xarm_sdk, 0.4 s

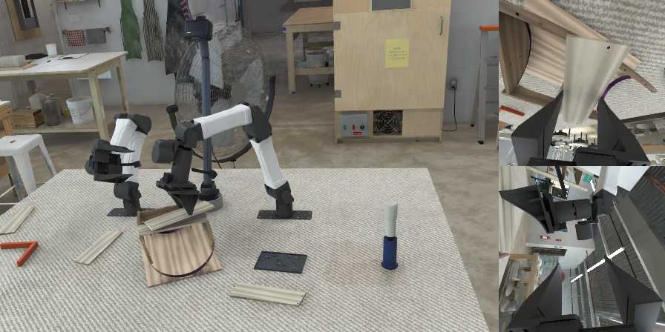R 270 -166 295, 51 80 31, -52 0 86, 75. L 319 21 156, 25 -23 -94, 71 71 2, 61. Camera 1657 535 852, -91 -20 -37, -18 98 -8
right.set_servo_cartesian([269.7, -166.3, 294.5, 70.2, 24.5, 138.9])
right.set_gripper_position(848)
left.set_servo_cartesian([318.7, 21.0, 156.0, 178.7, 19.7, 134.5])
left.set_gripper_position(689)

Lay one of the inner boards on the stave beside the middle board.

right.set_servo_cartesian([269.8, -166.2, 294.7, 70.2, 24.5, 138.9])
left.set_servo_cartesian([272.7, -28.0, 152.5, 178.5, 19.7, 119.7])
left.set_gripper_position(650)
